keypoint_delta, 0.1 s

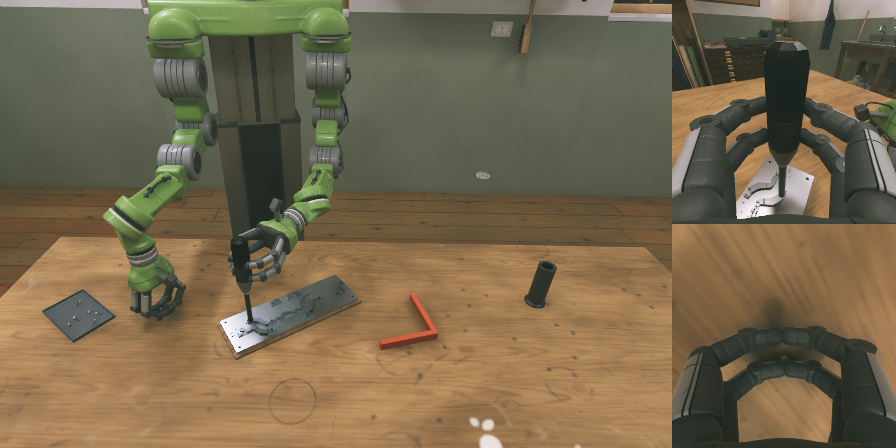R -392 711 705, 9 99 -5, -53 0 -85, 0, tips 19 -7 130, 18 5 130, -18 6 130, -18 -6 130. L -182 544 668, -52 11 -85, -85 1 52, 27, tips 18 22 146, 18 -21 145, -18 -21 145, -18 22 146. Base. Camera 717, 1 55 84, 100 -1 0

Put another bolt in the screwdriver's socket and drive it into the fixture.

R500505499500500500500500500t500502499i500496498m500497498r500503498 L500505500512502493487502508t500468484i501542477m501540478r501457475
